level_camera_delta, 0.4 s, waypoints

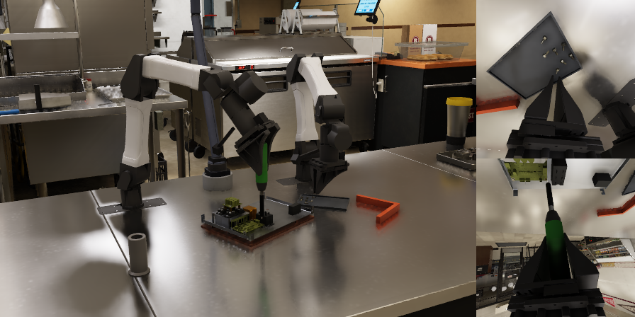R 52 376 1261, 55 77 -31, 49 0 87, 30. L 231 518 1508, 1 100 0, -44 0 90, 9. Camera 1307, 0 26 96, 100 2 0

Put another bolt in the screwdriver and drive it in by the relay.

R499501498500500500490 L500500500
